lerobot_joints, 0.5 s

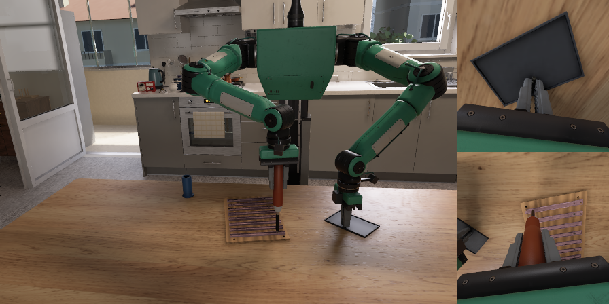R joints 82 16 -100 72 -94 76 45, 671 -54 181, -1 0 -100, 21 -98 0, 29. L joints 78 26 -121 81 -97 53 165, 591 166 17, 0 0 -100, 97 26 0, 7. Torso joints 743. Base. Camera 1617 -32 606, -93 -17 -32, -17 99 -4
{"right_j1.pos": 81.7, "right_j2.pos": 16.4, "right_j3.pos": -99.9, "right_j4.pos": 72.1, "right_j5.pos": -94.0, "right_j6.pos": 76.5, "right_j7.pos": 45.3, "right_grip.pos": 27, "left_j1.pos": 77.6, "left_j2.pos": 26.3, "left_j3.pos": -120.9, "left_j4.pos": 81.2, "left_j5.pos": -97.3, "left_j6.pos": 52.7, "left_j7.pos": 165.4, "left_grip.pos": 6, "t1.pos": 742.9, "forward.pos": 0.0, "left.pos": 0.0, "turn_left.pos": 0.0}

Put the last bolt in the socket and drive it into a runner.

{"right_j1.pos": 81.7, "right_j2.pos": 16.3, "right_j3.pos": -99.8, "right_j4.pos": 72.0, "right_j5.pos": -93.9, "right_j6.pos": 76.5, "right_j7.pos": 45.2, "right_grip.pos": 0, "left_j1.pos": 77.3, "left_j2.pos": 26.2, "left_j3.pos": -120.9, "left_j4.pos": 80.9, "left_j5.pos": -97.4, "left_j6.pos": 52.5, "left_j7.pos": 165.3, "left_grip.pos": 0, "t1.pos": 742.9, "forward.pos": 0.0, "left.pos": -0.1, "turn_left.pos": 0.0}
